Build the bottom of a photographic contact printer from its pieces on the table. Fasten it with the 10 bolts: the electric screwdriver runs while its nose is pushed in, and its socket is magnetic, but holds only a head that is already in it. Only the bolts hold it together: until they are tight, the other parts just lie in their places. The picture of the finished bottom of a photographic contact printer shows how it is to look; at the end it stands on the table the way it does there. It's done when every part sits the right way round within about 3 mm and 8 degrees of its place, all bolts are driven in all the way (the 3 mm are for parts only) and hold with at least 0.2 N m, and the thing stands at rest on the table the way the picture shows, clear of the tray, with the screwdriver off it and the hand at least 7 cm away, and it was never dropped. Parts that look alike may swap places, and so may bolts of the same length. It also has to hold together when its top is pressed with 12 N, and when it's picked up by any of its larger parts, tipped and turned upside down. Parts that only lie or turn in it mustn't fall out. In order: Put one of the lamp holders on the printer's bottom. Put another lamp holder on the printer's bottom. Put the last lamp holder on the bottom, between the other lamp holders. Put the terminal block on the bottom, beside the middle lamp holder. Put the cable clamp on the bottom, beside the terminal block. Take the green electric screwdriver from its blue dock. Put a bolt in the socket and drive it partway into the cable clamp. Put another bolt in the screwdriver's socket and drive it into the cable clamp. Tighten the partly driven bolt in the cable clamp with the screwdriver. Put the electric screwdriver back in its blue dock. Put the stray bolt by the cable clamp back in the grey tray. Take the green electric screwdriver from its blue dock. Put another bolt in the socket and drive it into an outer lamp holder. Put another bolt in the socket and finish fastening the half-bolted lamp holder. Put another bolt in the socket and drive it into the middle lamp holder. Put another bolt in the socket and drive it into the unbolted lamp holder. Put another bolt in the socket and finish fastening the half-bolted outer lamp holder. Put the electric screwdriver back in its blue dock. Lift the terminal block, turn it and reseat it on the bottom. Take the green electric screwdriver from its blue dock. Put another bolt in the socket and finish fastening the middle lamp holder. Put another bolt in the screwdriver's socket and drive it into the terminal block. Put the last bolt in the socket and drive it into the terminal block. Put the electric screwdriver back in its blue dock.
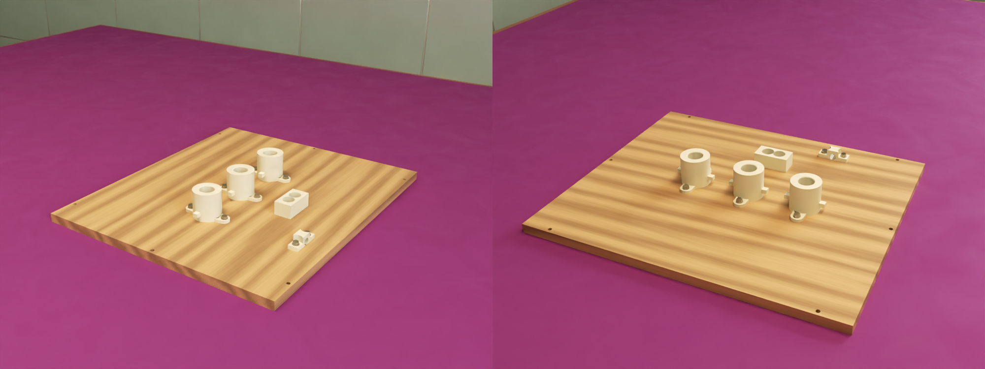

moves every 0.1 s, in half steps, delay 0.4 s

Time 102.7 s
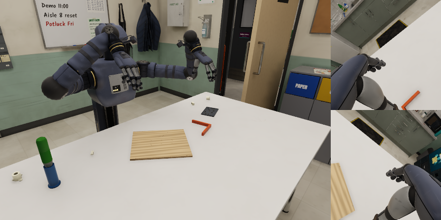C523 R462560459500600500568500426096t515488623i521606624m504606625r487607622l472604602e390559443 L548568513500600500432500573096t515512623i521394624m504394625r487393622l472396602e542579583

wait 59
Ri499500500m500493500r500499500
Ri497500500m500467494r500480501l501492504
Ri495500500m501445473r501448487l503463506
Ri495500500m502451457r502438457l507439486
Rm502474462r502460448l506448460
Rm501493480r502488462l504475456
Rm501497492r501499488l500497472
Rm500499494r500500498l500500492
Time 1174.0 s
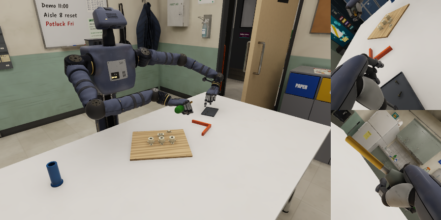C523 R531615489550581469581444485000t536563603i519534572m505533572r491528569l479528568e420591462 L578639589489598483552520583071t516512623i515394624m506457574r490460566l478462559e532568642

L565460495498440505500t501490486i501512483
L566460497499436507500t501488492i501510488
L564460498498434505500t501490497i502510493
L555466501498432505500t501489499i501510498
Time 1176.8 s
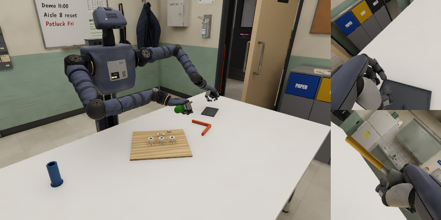C523 R531615489550580468581444485000t536563603i519534572m506533572r491528569l479528568e420591462 L585636591516598486406511469003t518466607i518440608m506457575r490460566l479461559e523553655

L492504502501496502500
L498500501
hold
hold
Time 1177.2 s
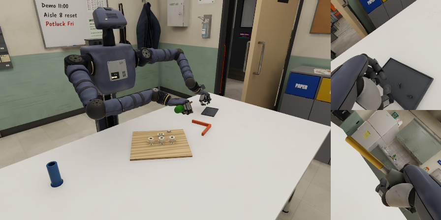C523 R531615489550580468581444485000t536563603i519534572m506533572r491528569l479528568e420591462 L574643592517598490418508443003t518466607i518440608m506457575r490460566l479461559e526560651

hold
hold
hold
hold
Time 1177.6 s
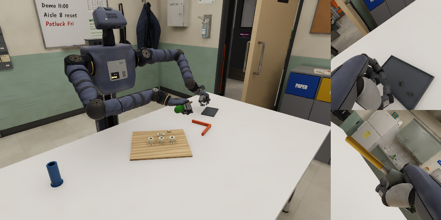C523 R531615489550580468581444485000t536563603i519534572m506533572r491529569l479528568e420591462 L574643592516598490419507442003t518466607i518440608m506457575r490460566l479461559e526561651

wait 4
L500502500500496500500
L501506497500488500500
L504512495500474500500
L510518493500460500500
L513524491500450500500
L514526488500444500500e523556445
L512528492500446500500
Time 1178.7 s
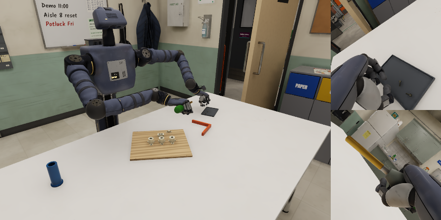C523 R531615489550580468581444485000t536563603i519534572m506533572r491528569l479528568e420591462 L574644592516598491423507437003t518466607i518440608m506457575r490460566l479461559e527562650

L512528492500454500500
L506528495500466500500
L501526497500482500500
L500520500500492500500
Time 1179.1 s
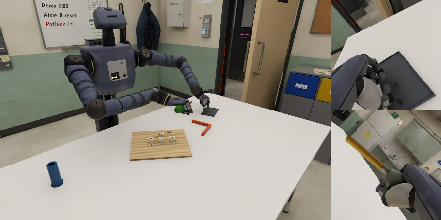C523 R531615489550580468581444485000t536563603i519534572m506533572r491528569l479528568e420591462 L577649590518598498451507413003t518466607i518440608m506457575r490460566l479461559e531573641

L500512500
hold
Lt500501501
Lt500500501i500501499
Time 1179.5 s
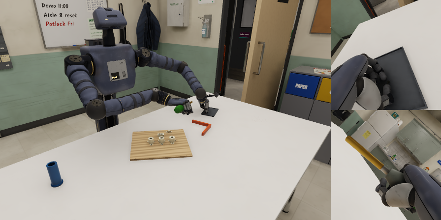C523 R531615489550580468581444485000t536563603i519534572m506533572r491528569l479528568e420591462 L578655590518598501471507405003t518466606i518440608m506457575r490460566l479461559e533581633

Lt500499500i501503499m500500497r500500498l500500498
Lr500500497
Lt500499500m500500497l501500497
L499504503t500499500m500500497r500500497
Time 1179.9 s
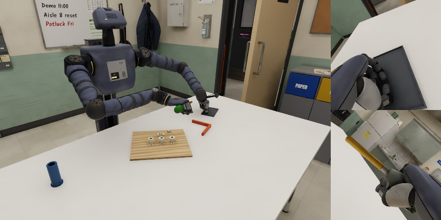C523 R531615489550580468581444485000t536563603i519534572m506533572r491528569l479528568e420591462 L578656589518598501472507404002t518465605i518440608m506457575r490460566l479461559e533582633

Rr498511480 Li500501500m500500497l501499498
Lt500499501m500500497r500499498l500499498
Rm499509483 Lt500499501i500501500
Lt500499501i500501500m500499498r499499498
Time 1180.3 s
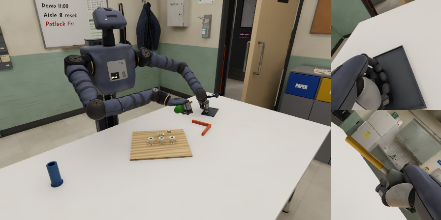C523 R531615489550580468581444485000t536563603i519534572m506533572r491528569l479528568e420591462 L578656589518598501472507404000t518464605i519442607m506457571r490460563l479461557e533582632

Ll500500499
Lt500499501i500501500
hold
hold
